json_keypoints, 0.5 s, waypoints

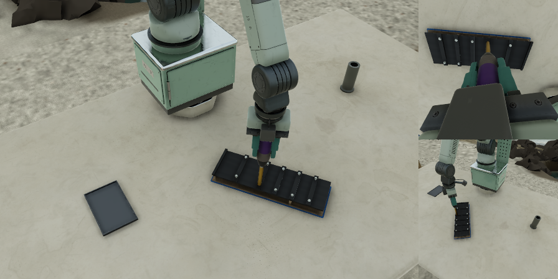R 447 -35 167, -1 0 -100, -63 -77 1, 33. Camera 944 -500 898, -59 36 -72, 53 85 -1
{"arm": {"points": [448.0, -34.4, 287.5, 464.0, -14.1, 167.3, 430.2, -55.4, 167.6]}}

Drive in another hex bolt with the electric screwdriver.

{"arm": {"points": [446.1, -33.4, 281.5, 451.9, -25.8, 161.4, 439.0, -41.5, 161.5]}}
